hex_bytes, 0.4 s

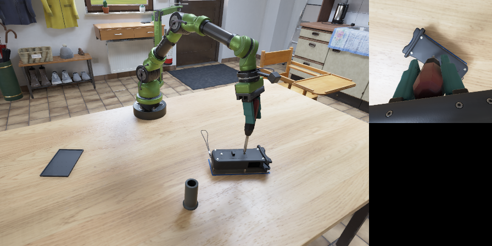R 235 368 657, 22 95 -20, -66 0 -75, 34. Camera 584, 2 52 86, 100 -3 0

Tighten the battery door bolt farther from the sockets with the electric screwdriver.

7FB801820800800800FEF
